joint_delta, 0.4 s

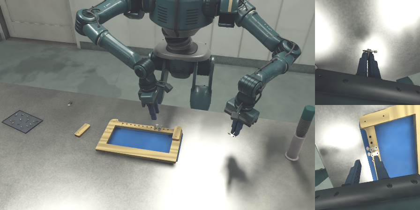R joints 90 20 -111 91 -87 58 -21, 458 -21 79, 1 19 -98, 100 0 1, 33. L joints 57 50 -61 87 72 -89 -2, 497 298 82, -1 -7 -100, -56 -83 6, 4. Torso joints 385. Base. Camera 1362 201 832, -77 -18 -61, -23 97 0

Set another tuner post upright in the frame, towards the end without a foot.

R470633545602521401440500 L467503537559626544405499 B500500500
